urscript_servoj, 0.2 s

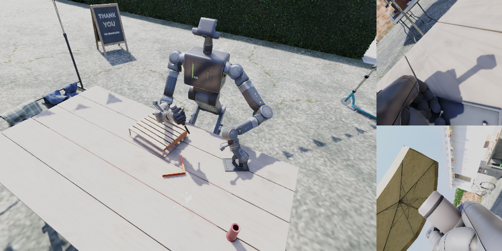R joints 34 0 -23 82 124 -47 15, 492 86 325, -42 75 51, 90 42 12, 0, tips 36 65 102, 20 35 72, 6 33 72, -9 29 68, -21 28 67. L joints 34 51 -44 96 18 -97 101, 469 436 -2, 1 5 -100, -31 -95 -5, 2, tips 17 -34 105, 18 -59 107, 6 -43 74, -10 -41 66, -21 -39 60. Torso joints 270. Base. Camera 1292 431 948, -70 -29 -65, -42 90 5
servoj([0.5950, -0.0017, -0.4035, 1.4276, 2.1570, -0.8268, 0.2701]) # right
rq_move(255) # right
set_thumb([0.036, 0.065, 0.102]) # right
set_index([0.020, 0.035, 0.072]) # right
set_middle([0.006, 0.033, 0.072]) # right
set_ring([-0.009, 0.029, 0.068]) # right
set_little([-0.021, 0.028, 0.067]) # right
servoj([0.5996, 0.8937, -0.7640, 1.6704, 0.3128, -1.6863, 1.7636]) # left
rq_move(249) # left
set_thumb([0.017, -0.034, 0.105]) # left
set_index([0.018, -0.059, 0.107]) # left
set_middle([0.006, -0.043, 0.074]) # left
set_ring([-0.010, -0.041, 0.066]) # left
set_little([-0.021, -0.039, 0.060]) # left
set_torso([0.270])
set_base([0.000, 0.000, 0.0000])

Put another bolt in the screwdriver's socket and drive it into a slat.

servoj([0.5978, 0.0015, -0.4060, 1.4312, 2.1540, -0.8248, 0.2736]) # right
set_thumb([0.034, 0.071, 0.098]) # right
set_index([0.022, 0.045, 0.054]) # right
set_middle([0.006, 0.042, 0.056]) # right
set_ring([-0.011, 0.043, 0.050]) # right
set_little([-0.021, 0.039, 0.046]) # right
servoj([0.5974, 0.8917, -0.7672, 1.6675, 0.3109, -1.6847, 1.7648]) # left
rq_move(255) # left
set_thumb([0.018, -0.037, 0.104]) # left
set_index([0.019, -0.054, 0.105]) # left
set_middle([0.006, -0.043, 0.071]) # left
set_ring([-0.010, -0.041, 0.063]) # left
set_little([-0.021, -0.039, 0.057]) # left
set_base([0.000, 0.000, -0.0002])
